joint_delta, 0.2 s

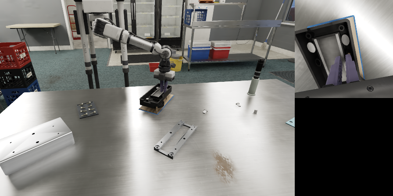R joints -3 98 -112 79 102 -71 113, 698 379 65, 0 -1 -100, 57 82 -1, 9. Torso joints 648. Base. Camera 1630 177 520, -88 10 -47, 12 99 -1

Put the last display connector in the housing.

R511505503512499501501510
